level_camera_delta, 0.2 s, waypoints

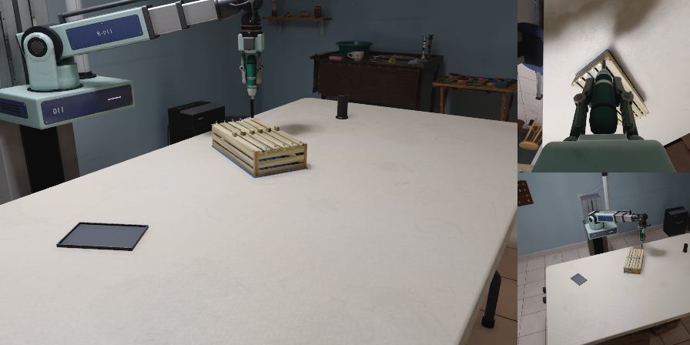R -23 249 1509, 0 100 0, 99 0 -16, 30. Base. Camera 449, 0 35 94, 100 1 0

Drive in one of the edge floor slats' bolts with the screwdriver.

R500505500500500500470
